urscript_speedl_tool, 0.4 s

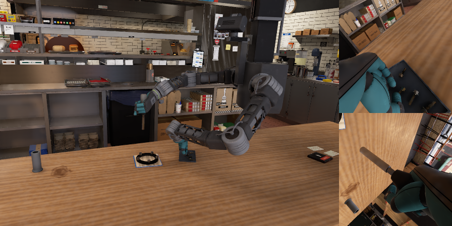R -187 328 1235, -97 25 -6, 15 35 -92, 0, tips 37 64 102, 20 36 71, 5 37 70, -9 34 66. L 116 610 1318, 21 98 -3, -21 2 -98, 5, tips 18 -32 107, 18 -62 108, 6 -43 74, -10 -41 66. Base. Camera 623, 1 27 96, 100 -3 0

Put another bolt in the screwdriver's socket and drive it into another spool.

speedl(in_tool([0.000, 0.000, 0.000, 0.00, 0.00, 0.00]), a=5) # right
rq_move(255) # right
set_thumb([-0.004, 0.002, 0.000]) # right
set_index([0.000, 0.000, 0.000]) # right
set_middle([0.000, 0.000, 0.000]) # right
set_ring([0.000, 0.000, 0.000]) # right
speedl(in_tool([0.005, 0.001, 0.021, 0.00, 0.00, 0.02]), a=5) # left
rq_move(241) # left
set_thumb([0.000, 0.000, 0.000]) # left
set_index([0.000, 0.000, 0.000]) # left
set_middle([0.000, 0.000, 0.000]) # left
set_ring([0.000, 0.000, 0.000]) # left
set_base([0.000, 0.000, 0.000])
